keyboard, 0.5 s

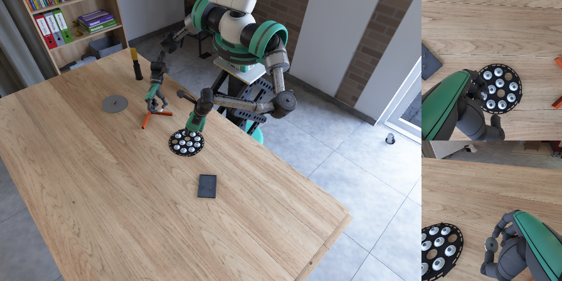R -239 916 996, 42 80 -42, -73 2 -69, 14, tips 17 26 107, 18 67 108, 7 45 65, -10 42 57, -22 41 52. L -79 861 865, -12 69 71, 35 -64 68, 27, tips 17 -18 107, 16 -76 107, 6 -44 74, -10 -41 66, -21 -39 60. Base. Camera 1774, 1 75 66, 100 -1 0

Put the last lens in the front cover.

R> d6 r25 w7 k12 e4 l14 x14 L> a31 f6 w28 i18 q7
